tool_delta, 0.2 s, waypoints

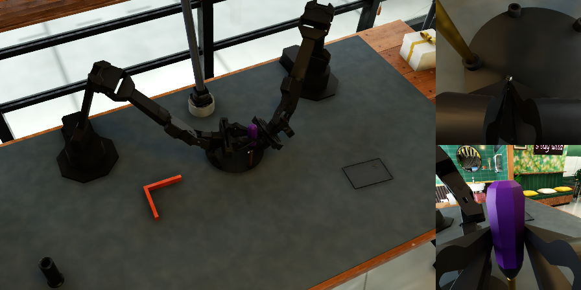R 113 1151 1026, 99 12 10, 10 -1 -99, 30. L 120 1289 1082, -55 79 -28, -46 0 89, 2. Camera 1310, 0 76 65, 100 0 0

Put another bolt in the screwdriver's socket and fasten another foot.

R501500500500500500490 L500500500500500500498
